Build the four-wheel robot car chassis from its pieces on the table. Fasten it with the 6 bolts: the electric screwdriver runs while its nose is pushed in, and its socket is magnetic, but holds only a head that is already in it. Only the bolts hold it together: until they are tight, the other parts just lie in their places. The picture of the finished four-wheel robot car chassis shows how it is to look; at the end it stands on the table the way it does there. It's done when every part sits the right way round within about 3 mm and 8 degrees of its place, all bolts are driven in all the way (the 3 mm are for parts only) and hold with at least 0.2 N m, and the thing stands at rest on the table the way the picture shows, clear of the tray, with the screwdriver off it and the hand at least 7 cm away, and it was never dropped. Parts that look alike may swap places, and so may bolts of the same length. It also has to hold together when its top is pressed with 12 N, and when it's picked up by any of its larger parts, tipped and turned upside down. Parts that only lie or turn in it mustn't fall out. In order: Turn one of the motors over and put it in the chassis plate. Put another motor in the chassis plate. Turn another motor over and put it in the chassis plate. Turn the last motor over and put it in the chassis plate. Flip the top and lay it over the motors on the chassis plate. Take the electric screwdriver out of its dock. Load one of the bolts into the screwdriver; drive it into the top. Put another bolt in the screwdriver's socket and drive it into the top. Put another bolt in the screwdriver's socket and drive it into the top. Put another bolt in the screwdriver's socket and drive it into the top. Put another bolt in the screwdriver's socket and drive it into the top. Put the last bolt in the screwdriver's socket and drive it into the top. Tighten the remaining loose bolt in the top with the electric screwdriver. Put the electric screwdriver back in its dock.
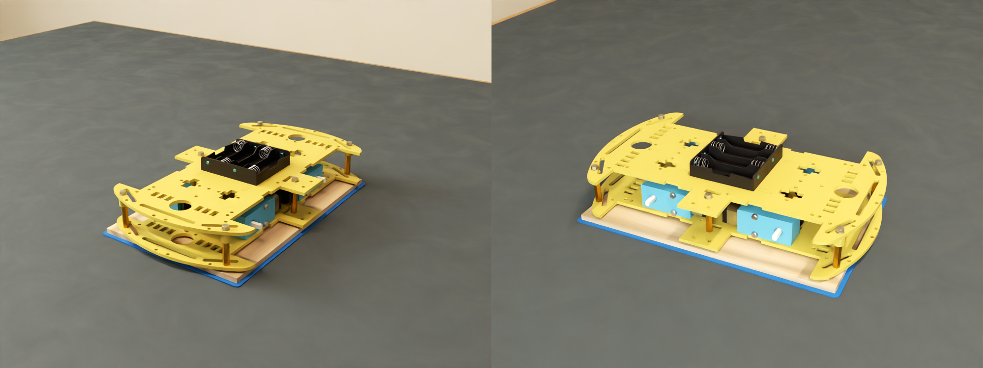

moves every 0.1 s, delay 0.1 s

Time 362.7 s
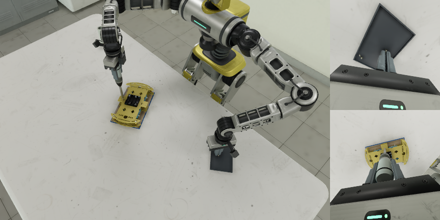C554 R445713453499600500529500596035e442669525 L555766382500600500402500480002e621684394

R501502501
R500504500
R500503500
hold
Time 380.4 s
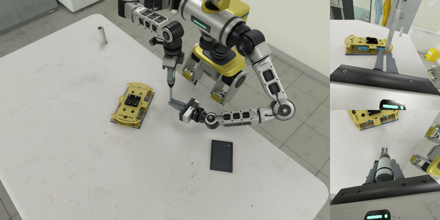C554 R505699438499600500529500596035e461655494 L504743439419509558558500582009e617716406

hold
R500498500
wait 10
R498500502 L502500499
R493500505 L504499496
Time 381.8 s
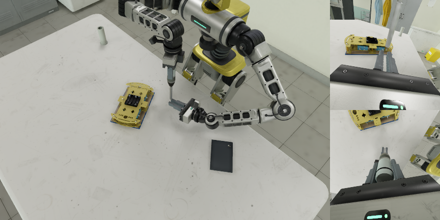C554 R505698438499600500529500596035e462654494 L504743439419509558558500582009e617716406

R486501511 L509498491499500498500
R477503518 L514499483497500495500
R469504525 L518502473494500491500
R461506529 L519505462491500487500
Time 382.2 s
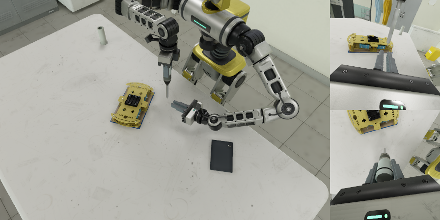C554 R499699443499600500529501596035e457655500 L507743434419513557558500582009e620712404

R458506531 L519507456488500483500
R458506532 L519509452486500480500
R460506532 L523508451485500478500
R463506531 L529507454484500476500
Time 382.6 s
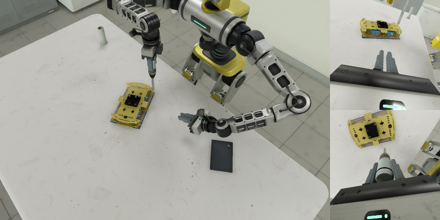C554 R480702458499600500529501596035e444661522 L516746413427546551558500582009e622693397

R463506530 L538507459483500475500
R461507530 L546508464483499474500
R461507529e494507542 L551508471483499475500
R466508525500500500500 L553507478484500476500
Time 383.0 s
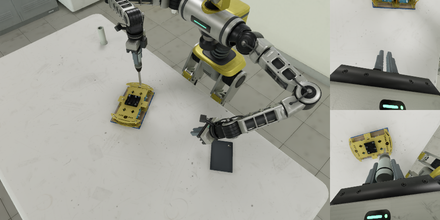C554 R464706471499600500529500596035e440665540 L534749396450580534557500582009e627681397

R475508519 L553507486485501476500
R483510513 L553506492485500477500
R490511507 L551507497486500480500
R496509503 L548508499488501482500
